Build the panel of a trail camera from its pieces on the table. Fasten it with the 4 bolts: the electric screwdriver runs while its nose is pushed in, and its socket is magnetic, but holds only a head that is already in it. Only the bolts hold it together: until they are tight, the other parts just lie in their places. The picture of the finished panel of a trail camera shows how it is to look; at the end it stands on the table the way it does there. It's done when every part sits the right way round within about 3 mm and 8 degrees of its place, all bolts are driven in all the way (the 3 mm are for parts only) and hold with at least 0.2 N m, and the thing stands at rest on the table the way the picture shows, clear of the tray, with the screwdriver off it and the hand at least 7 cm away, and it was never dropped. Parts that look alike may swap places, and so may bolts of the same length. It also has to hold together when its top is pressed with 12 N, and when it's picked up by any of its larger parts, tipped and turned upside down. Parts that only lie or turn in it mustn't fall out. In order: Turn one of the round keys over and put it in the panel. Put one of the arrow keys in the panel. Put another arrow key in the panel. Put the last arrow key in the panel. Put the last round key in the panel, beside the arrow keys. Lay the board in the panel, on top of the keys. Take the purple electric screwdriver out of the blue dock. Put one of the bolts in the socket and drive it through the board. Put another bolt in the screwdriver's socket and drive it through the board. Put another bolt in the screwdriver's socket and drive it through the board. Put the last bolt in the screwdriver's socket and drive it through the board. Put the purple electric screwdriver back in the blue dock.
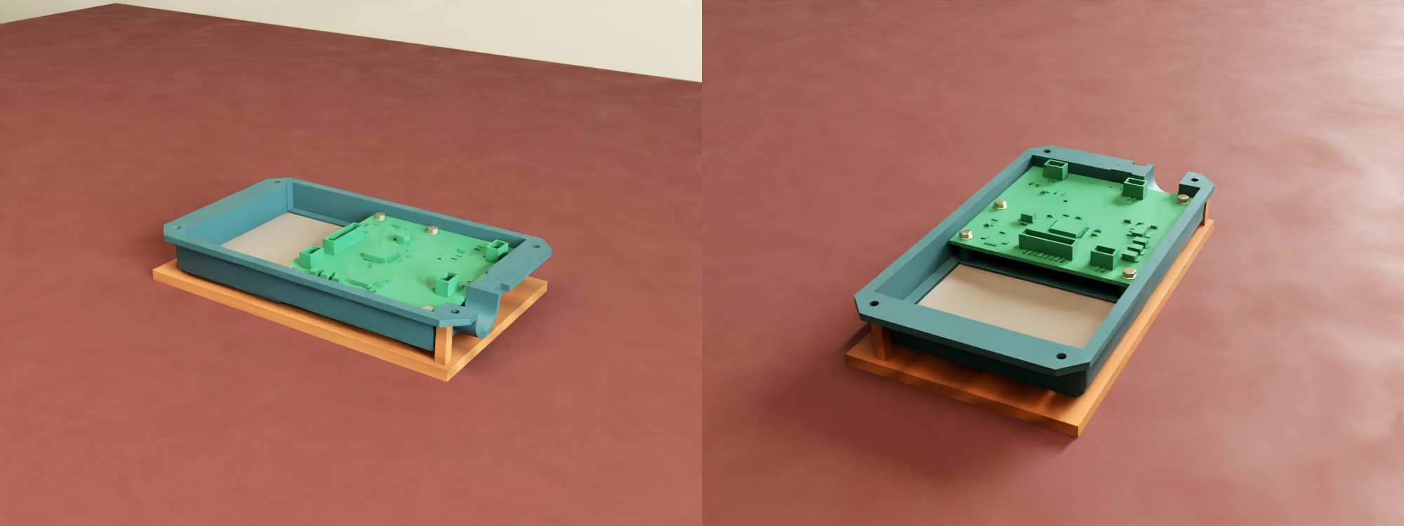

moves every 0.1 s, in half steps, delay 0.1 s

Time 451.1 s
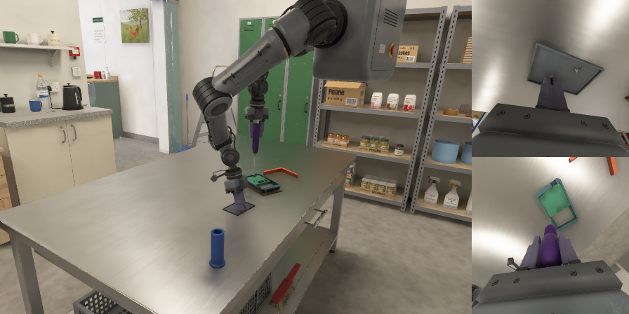C517 R524582579500600500598500518034e571480625 L508642524525595483550502586002e481527477

hold
hold
hold
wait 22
R502498499498496501500 L499494498
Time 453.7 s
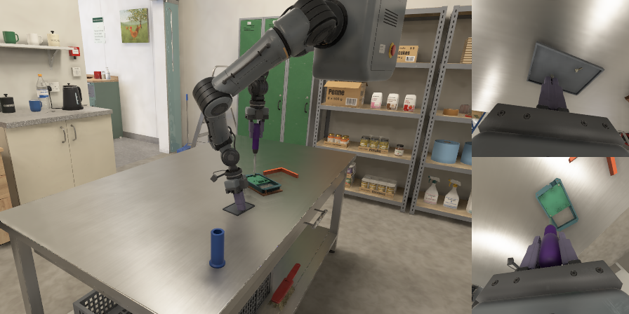C517 R524582580500600501598500518034e571480625 L508642524525595483550502586001e481527477

R503500496496492502500 L499482498
R508500494494486505500 L501468502
R512500492490480507500 L501458502502502499500
R514502489486474509500 L504456503504508500500
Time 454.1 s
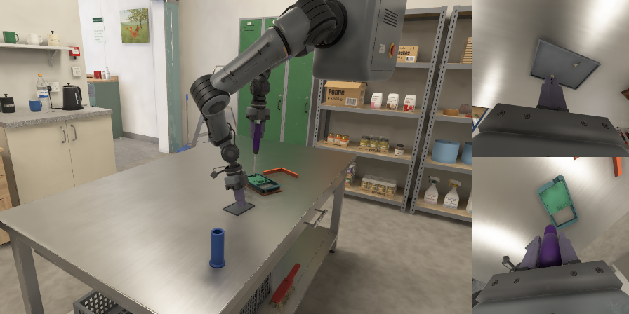C517 R525582578497600497596503526034e573480627 L508637524525595484551502586001e479526476

R515502486486470511500 L505458502507512501500
R517502485486470511500 L507472501512518501500
R517502485485468510500 L510486502515524499500
R517502485486468511500 L510496502518526500500
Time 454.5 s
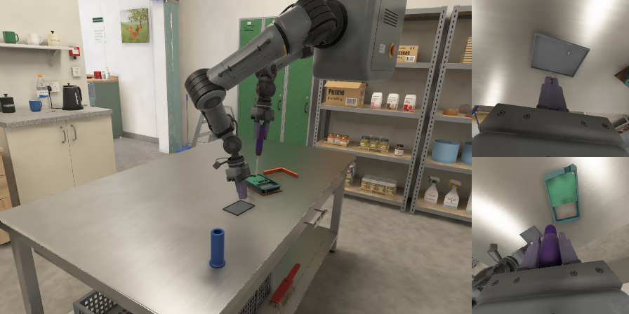C517 R529583575492598484587515546034e581482632 L510630524523597488560496580001e476522471

R517502485486470513500 L511500504519528502500
R519502484486470513500 L512500503521528501500
R517502485486470516500e536504518 L512500503521528501500
R515502486486470518500 L512500501521528501500
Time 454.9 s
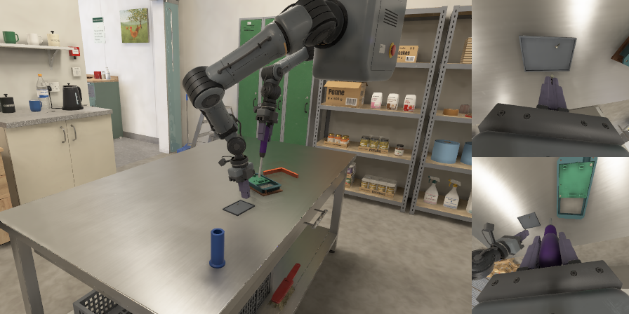C517 R533584572488595471572529564034e589484637 L512629525520598498576486563001e475520466

R516502488489470519500 L512500503521530501500
R518500487487472520500 L511500504521530501500
R518500487487472520500 L510500502519528502500
R518500487490474516500 L512500503519528502500
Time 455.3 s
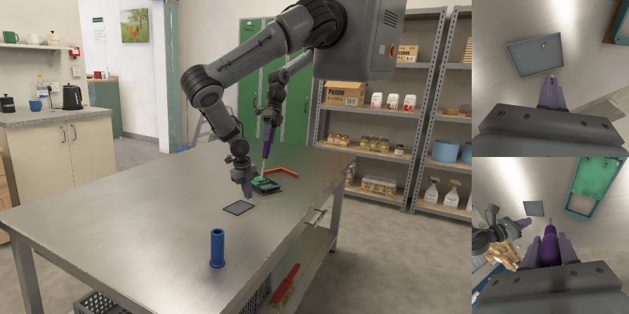C517 R537585569482589459551544574034e597486640 L515629525520598508588479542001e475519461

R514500489491478513500 L510500502520528504500
R510500493492484511500 L510500502520528508500
R506500495495490507500 L512498503519528511500
R504500498497494504500 L512498503519528511500e501492488
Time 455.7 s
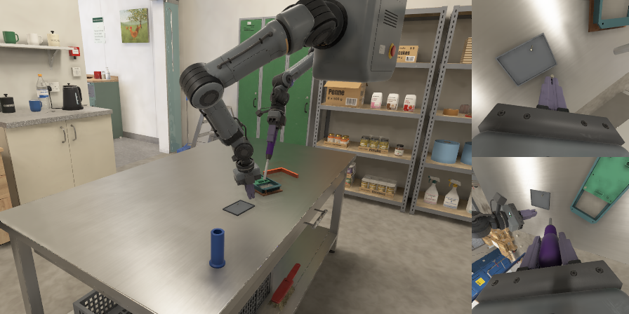C517 R540585567481585450534553578034e603488642 L518629525518597518596479518001e475518456

L511498504520528510500
L510500502519528511500
L512500501519528511500
L512498503519526511500
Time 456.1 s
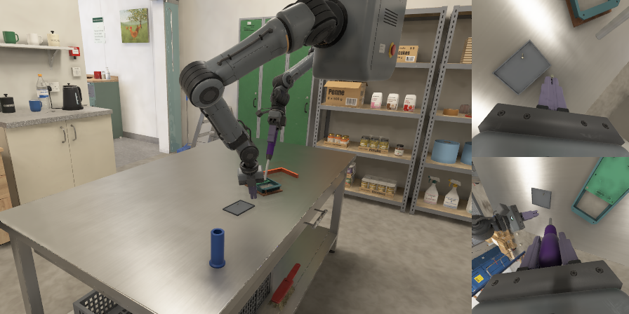C517 R540586567481584450532554578034e603488642 L520629526515595528599486494001e475517453

L512498503519526511500
L512498507518526509500
L514498511517524507500
L518498523514520506500
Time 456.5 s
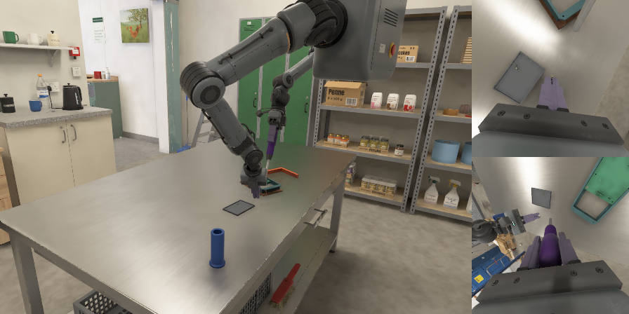C517 R540585567481584450532554578034e603488642 L523629527514591538596496473001e476517450

L521500534510514506500
L521500543504508505500
L517500545
L512500534
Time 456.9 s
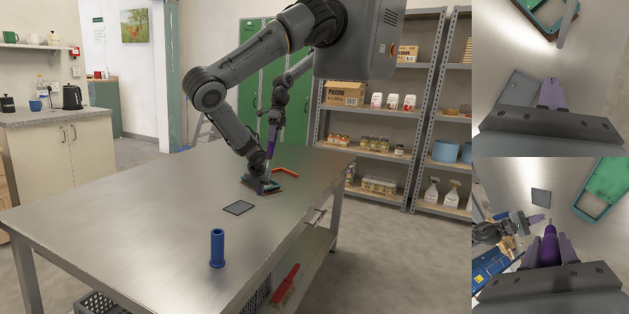C517 R540585567481584450532554578034e603488642 L527628535514589542593502464001e477520454

L510500524
L504500513
hold
hold
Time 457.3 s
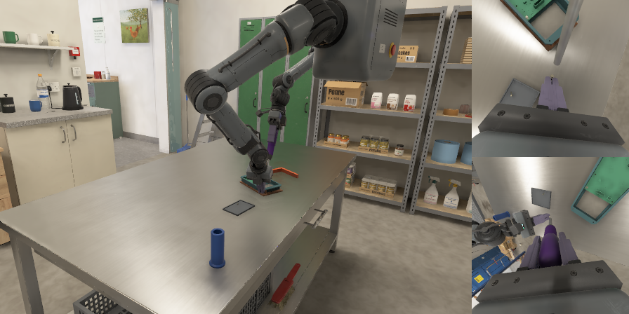C517 R540585567481584450532554578034e603488642 L529629539514589542593502464001e477522459

hold
hold
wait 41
L500498500502500499500
L503494507505500497500
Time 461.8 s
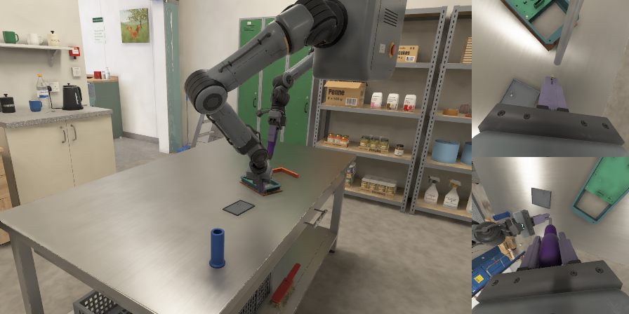C517 R540585567481584450532554578034e603488642 L529628539514589542593502464001e477522459

L509486514513500494500
L510482515519500493500
L506482513519500493500
L503484510517500494500
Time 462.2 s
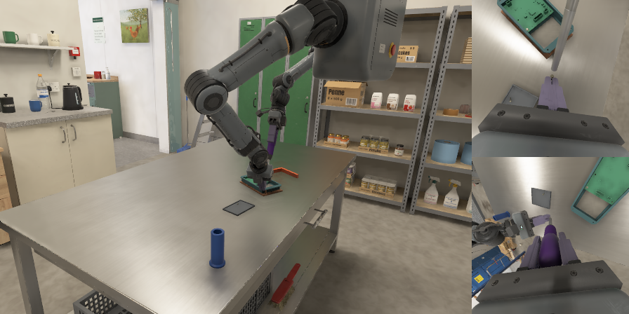C517 R540585567481584450532554578034e603488642 L531626542518584551593502464001e478522457

L502486508513500496500
L503492505507500497500
L503494505
L501496506
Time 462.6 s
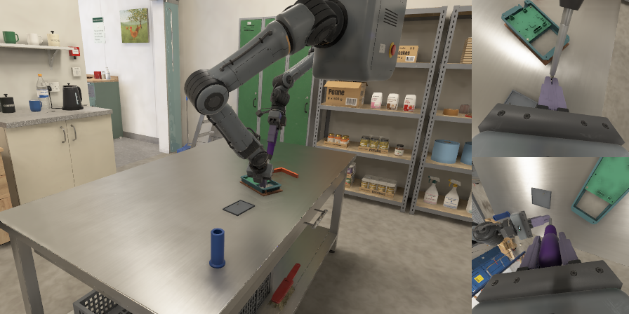C517 R540585567481584450532554578034e603488642 L531623543521579558593502464001e478522454

L503494505
L503496505
L503498505
L503498505
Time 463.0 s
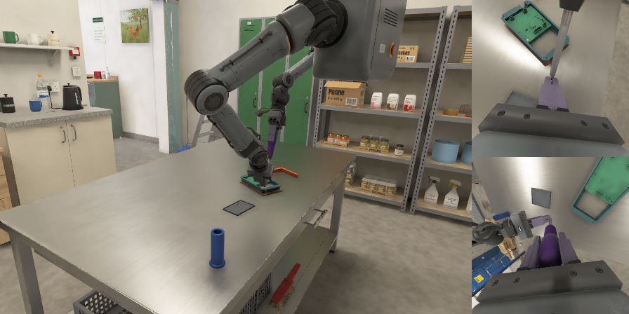C517 R540585567481584450532554578034e603487642 L531623544520579557593502464001e478522454

L503498505
L502498504495500503500
L501496502487500506500
L501496502483500506500
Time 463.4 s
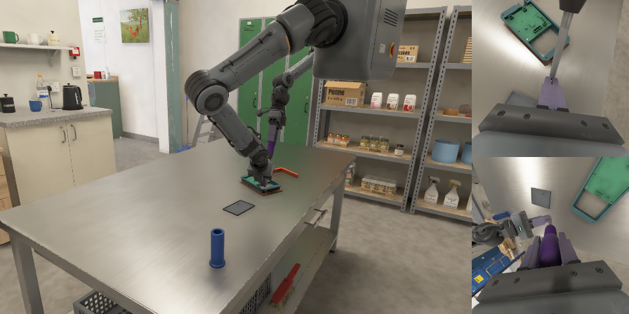C517 R540585567481584450533554578034e603487642 L532623544519582554593502464001e478522455

L502496499483500506500e489492532
L501494497487500504500
L500494496491502504500
L498494496495502503500
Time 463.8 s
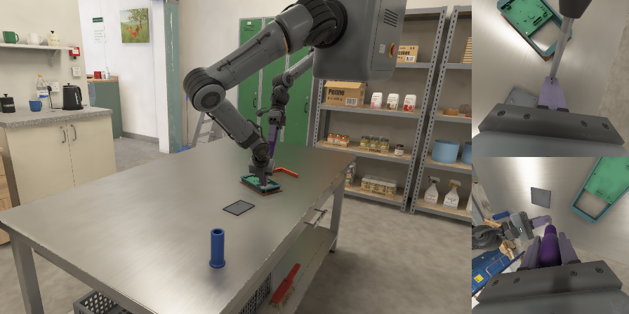C517 R540585567482584449532554578034e603487642 L532622544515588544593502464001e476521461

L497496499
L497496504
L495498504
L498498505
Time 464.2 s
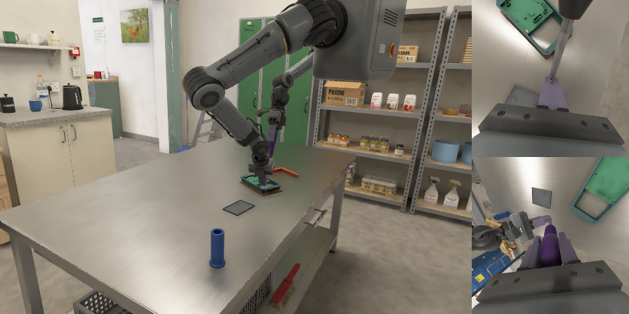C517 R540585567481584449532554577034e603488642 L531622543515589542593502464001e476520462

L502498504
hold
L503498501
hold
hold
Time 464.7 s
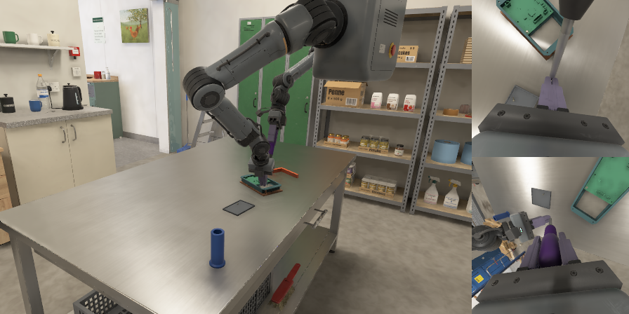C517 R540585567481584450532554578034e603487642 L531622544515589542593502464001e476520462

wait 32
R499500498499506498500 L501496502
R499500498496518491500
R500500500492528484500
R499502498491532482500
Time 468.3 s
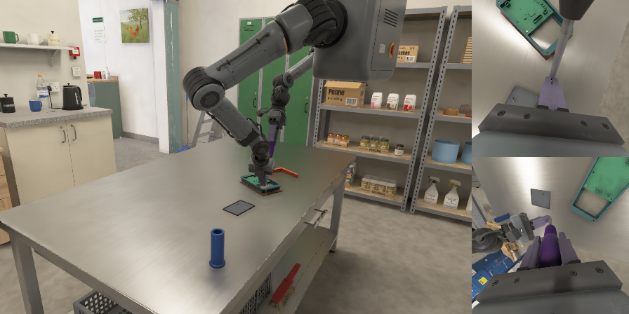C517 R540585567481584450539554575034e604488642 L531622544515589543593502464001e476520462

R499500498491532482500
R499500498491532482500
R499500498491532482500
R500500500491532482500e500504500
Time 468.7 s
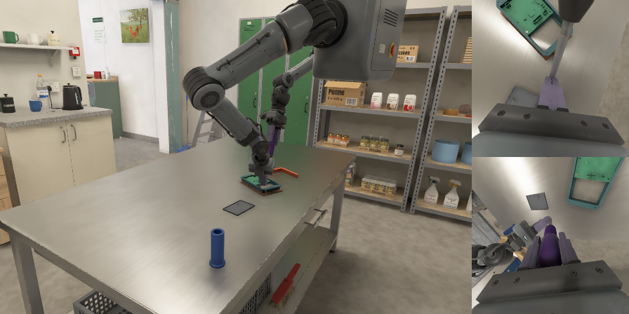C517 R540585567481584450563550559034e605490642 L531622544515589543593502464001e476520462

R498500501491530482500
R500498500491530482500
R499498498491532482500
R499500498491532482500
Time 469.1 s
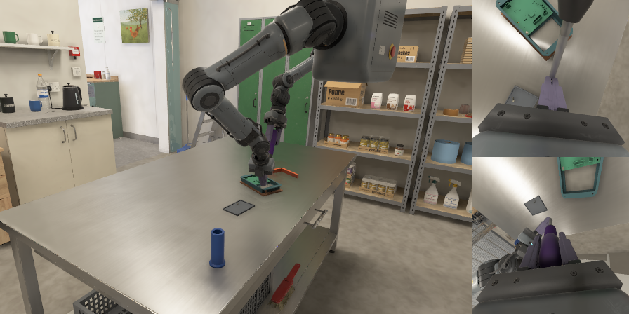C517 R540585566481584450582542539034e606491643 L531622544515589543593502463001e475521462

R500500500491532482500
R500500500491532482500
R500500500491530482500
R499500498491530482500
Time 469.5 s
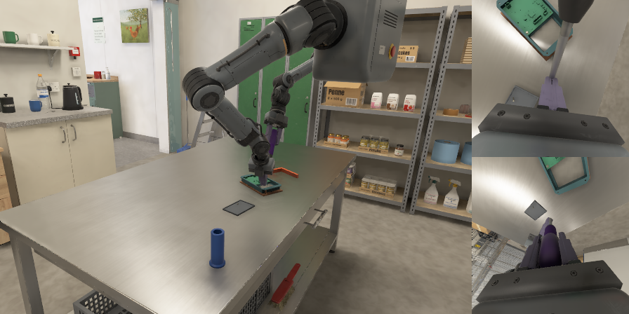C517 R540585566481584450594531515034e607493642 L531622544515589543593502464001e475521462

R499498498491532482500 L500498500
R499498498491532482500
R500500500492526484500
R498500501497514493500
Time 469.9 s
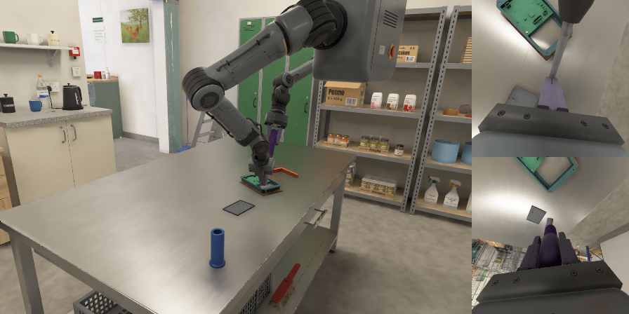C517 R540585566481584450598516490034e608495642 L531622544515589543593502464001e475521462

hold
hold
hold
hold
hold
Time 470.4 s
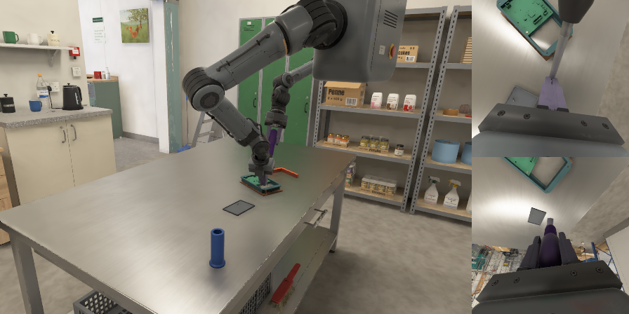C517 R539585566481584450598513484034e608496642 L531622544515589543593502464001e475521462

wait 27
L501500502500500500514
hold
L500500500
hold
hold
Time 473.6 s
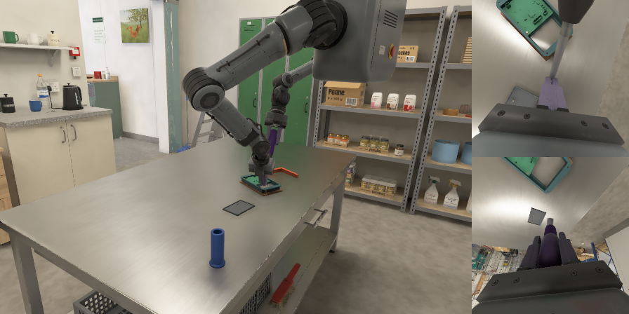C517 R539585566481584450598513484034e608496642 L531622544515589543593502464004e475521462

hold
R500498500 L499502498
L498506496
L497510495
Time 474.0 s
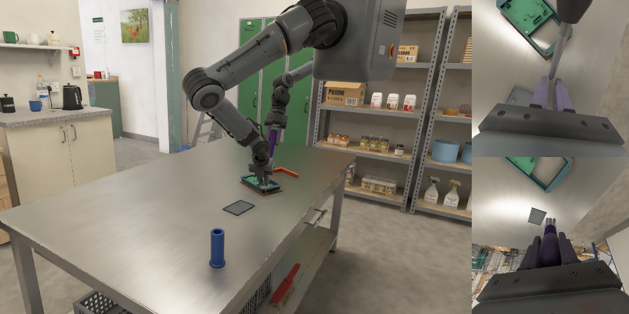C517 R539585566481584450598513484034e608496642 L531622544515589543593502464015e475521462

L497514493
L496516491
L496516491
L497512493
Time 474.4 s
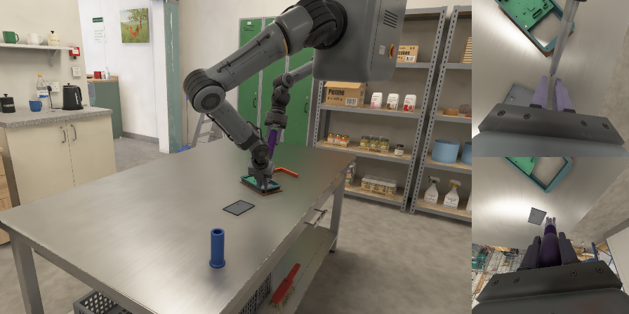C517 R539585566481584450598513484034e608496642 L531625542515589543593502464015e476522461

L496508495
L496504497
L499502498
hold
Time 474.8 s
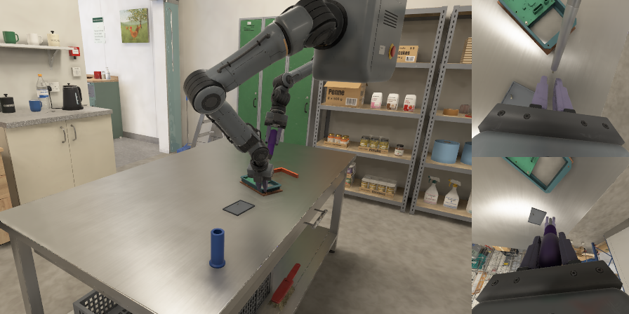C517 R539585566481584450598513484034e608496642 L530627541515589543593502464015e476522461

hold
hold
hold
hold
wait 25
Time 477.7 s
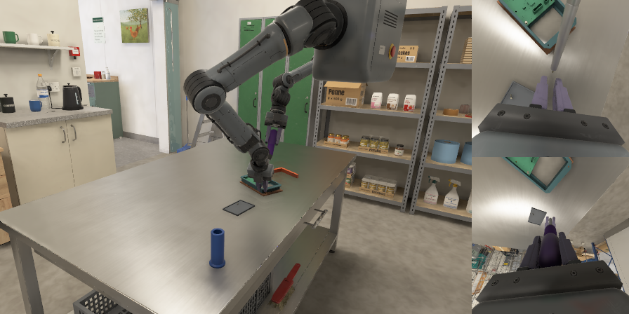C517 R539585566481584450598513484034e608496642 L530627541515589543593502464015e476522461

hold
hold
hold
hold
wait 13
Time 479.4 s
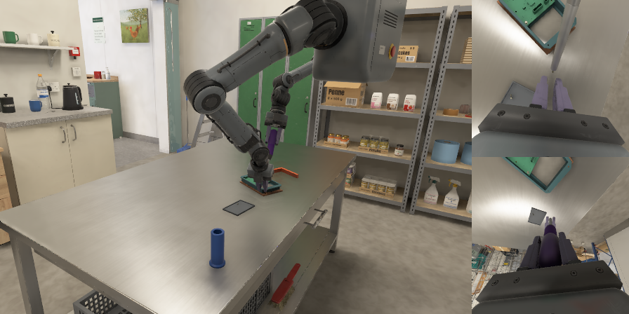C517 R539585566481584450598513484034e608496642 L530627541515589543593502464015e476522461

hold
hold
hold
hold
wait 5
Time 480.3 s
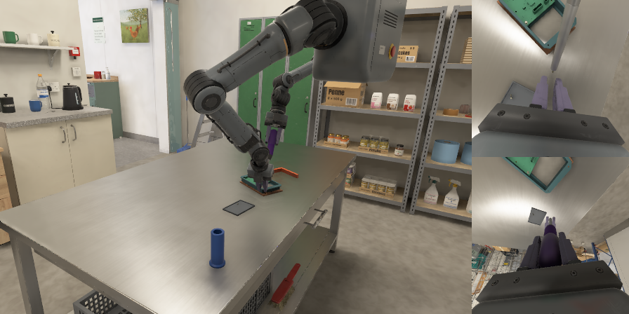C517 R539585566481584450598513484034e608496642 L530627541515589543593502464015e476522461

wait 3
L499500503500500500484
R501498506502500499500 L499498512502502499500
R502498513507500497500 L499496525502504499500
R502500521513498494500 L498496546503508496500
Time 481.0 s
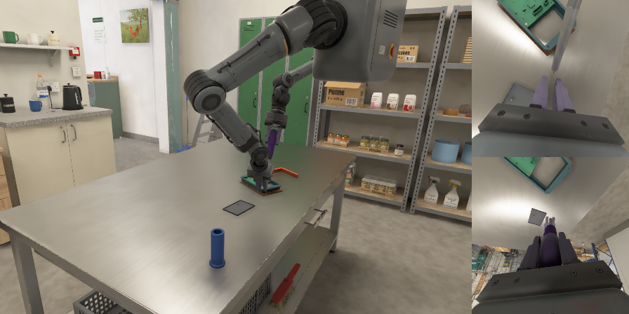C517 R539585567481585451598513484034e608496642 L530627542516589543593502463011e476522461

R503500530517498494500e479476497 L496494564506512495500
R505500538522498494500 L494492579508514494500
R505500542525498492500 L496490589508516494500
R505500542526498490500 L496490593508518494500
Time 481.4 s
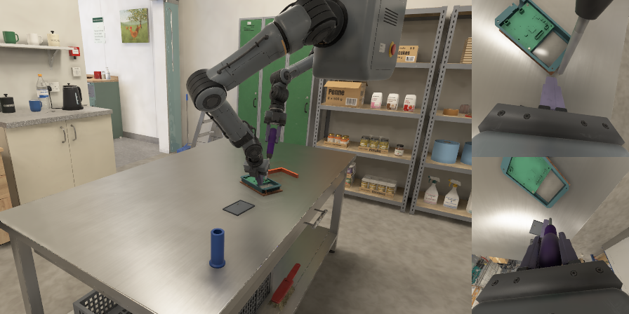C517 R540585574486592464599510487034e604491642 L529626558523586546589500454000e477522471

R503498543526498490500 L494490592509518496500
R505498542526498490500 L493492590511516495500
R507500541526498490500 L496492589510514493500
R504502540524498490500 L495494587510514493500
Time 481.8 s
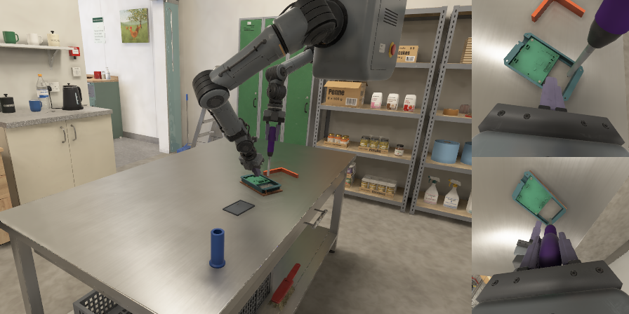C517 R541586583494599484599504490034e597486640 L528624578533581548582500443000e479523486

R504506536521498492500 L495496582509514496500
R501510526515498495500 L498502565507512497500
R502512517510498497500 L500508547505508497500
R502512508505500497500 L501512526
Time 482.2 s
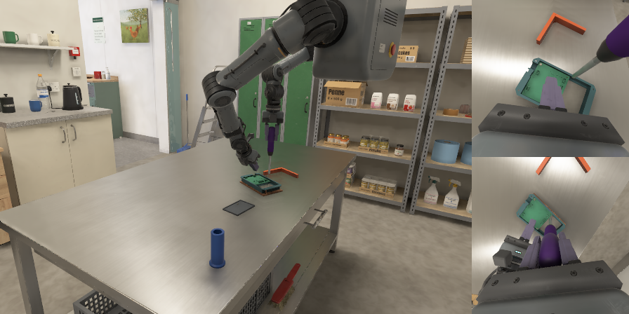C517 R542588591500600498600500492034e590484637 L527623594541577549576501435000e485523500

R502512504e491500495 L502512513502500499500
hold
hold
hold
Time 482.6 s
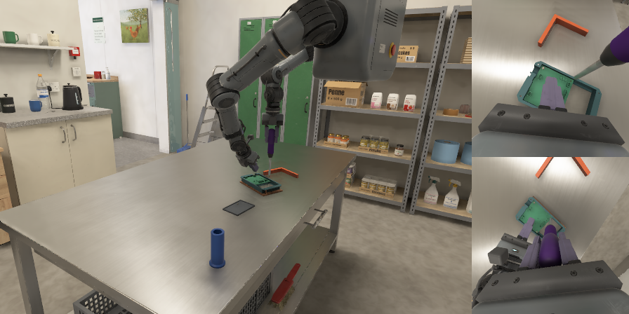C517 R542590591501600500600499492034e589485637 L527625597542576550576501435000e488525504

L501500502
hold
hold
hold
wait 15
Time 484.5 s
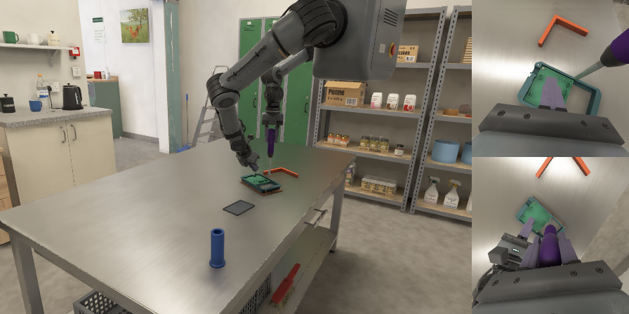C517 R542590591501600500600499492034e589485637 L528625597542576550576501435000e488525504

hold
hold
hold
hold
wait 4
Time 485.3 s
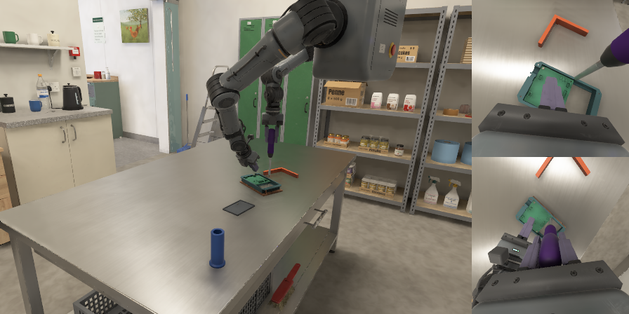C517 R542590591501600500600499492034e589485637 L528625597542576550576501435000e488525504

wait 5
R500500500 L500502500
R500502500 L504508503
R500506500 L507516505
R500510500 L510524511
R500512500 L511530513
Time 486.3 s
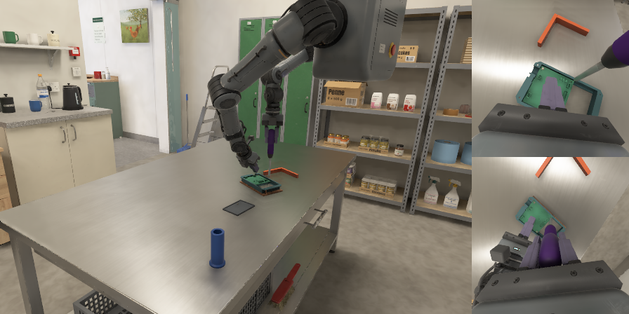C517 R542591591501600500600499492034e589485636 L528627598542576550576501435000e489526505

R500512500 L512532510
R500510500503500501500 L508530507
R500506500 L503522505501500502500
L501514502
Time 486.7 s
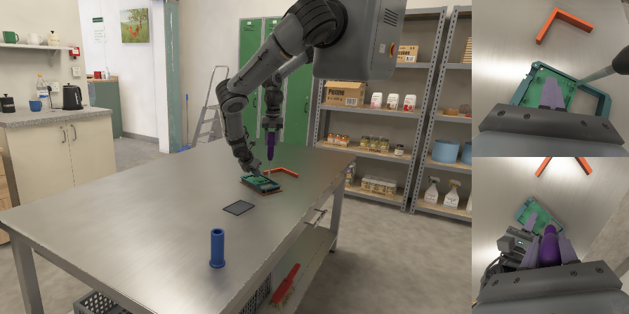C517 R542594591500600501600500492034e588487636 L531634600542576550576501435000e496530509

L501508502
L501504502
hold
L500504500
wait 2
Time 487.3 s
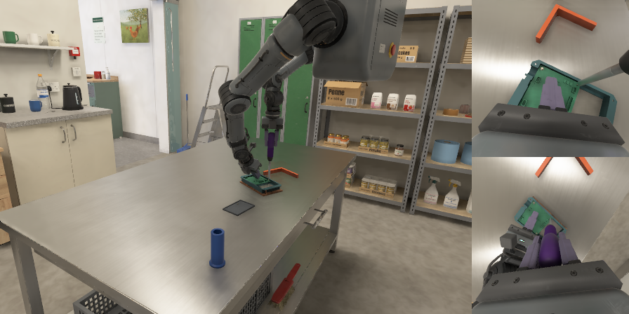C517 R542594591500600501600500492034e588487636 L531636600542576550576502435000e497531510

hold
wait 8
R500500500
hold
R502502499
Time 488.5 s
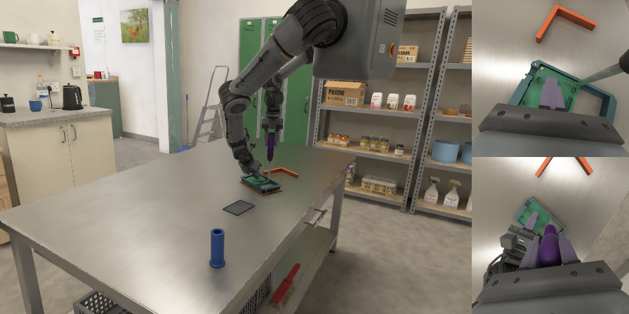C517 R542594591500600501600500492034e588487636 L531636600542576550576502435000e497531510

R502502499
R500502500
R498502501
R500504500
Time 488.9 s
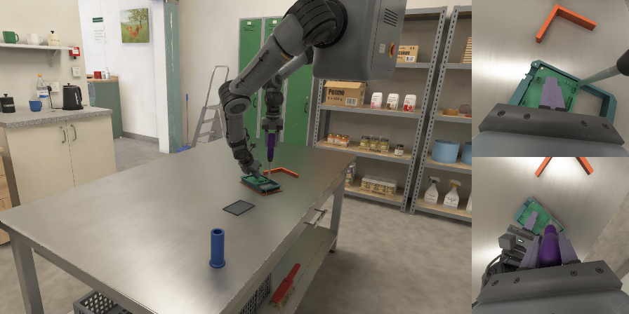C517 R542595591500600501600500492034e588488636 L531636600542576550576502435000e497531510

hold
R502504499
hold
R502504499
R502506499
hold
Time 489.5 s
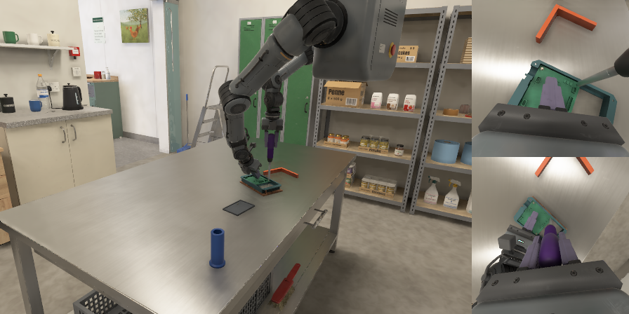C517 R542596591500600501600500492034e588488635 L531636600542576550576502435000e497531510

R500508500
hold
R500504500
hold
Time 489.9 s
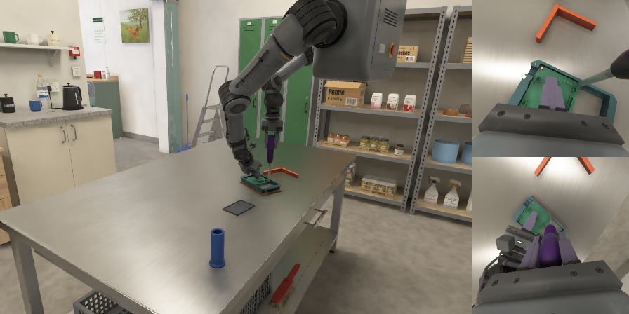C517 R542597591501600501600499492034e587489635 L531636600542576550576502435000e497531510

hold
R501504502
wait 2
R500504500500500500500
hold
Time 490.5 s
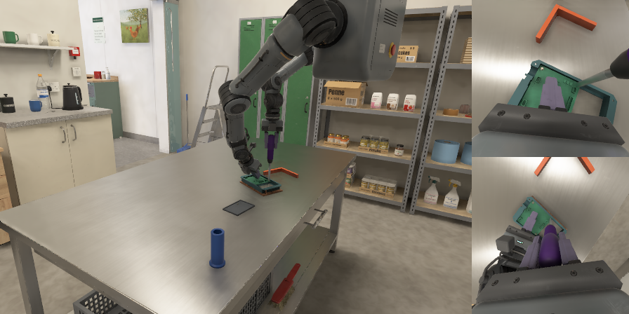C517 R542597591501600501600499492034e588489635 L531636600542576550576502435000e497531510

hold
hold
R502504499
R502506499
hold
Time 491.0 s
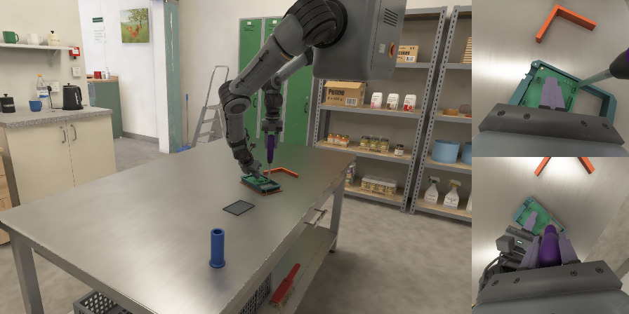C517 R542597591501600501600499492034e587489635 L531636600542576550576502435000e497531510

hold
R501506502
hold
hold
